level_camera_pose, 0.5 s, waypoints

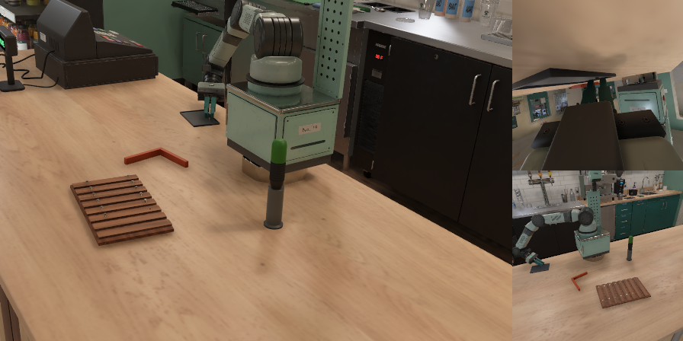R -124 711 2036, 0 54 -84, 100 0 0, 10. Camera 736, 2 41 91, 100 -6 0
R469678759500554416600500500010

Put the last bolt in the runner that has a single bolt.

R469679759499553415600500499010
